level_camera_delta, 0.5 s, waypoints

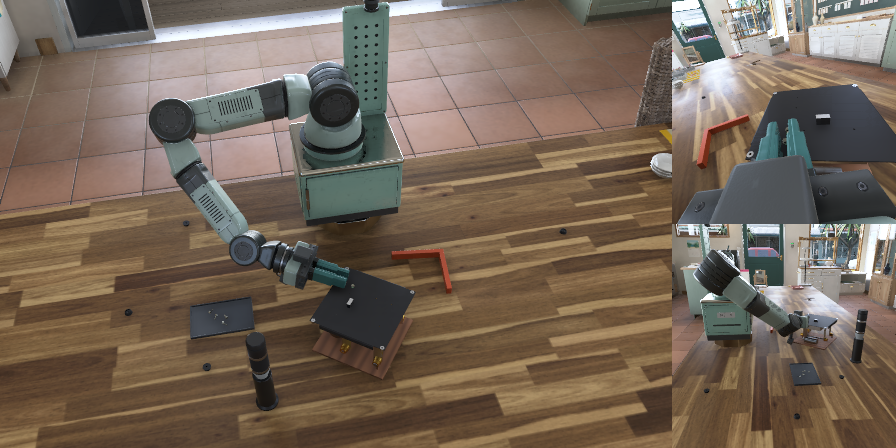R -19 1082 934, 94 16 -29, -29 0 -96, 12. Camera 1213, -2 70 71, 100 3 0

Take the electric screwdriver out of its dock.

R490465485503497510538
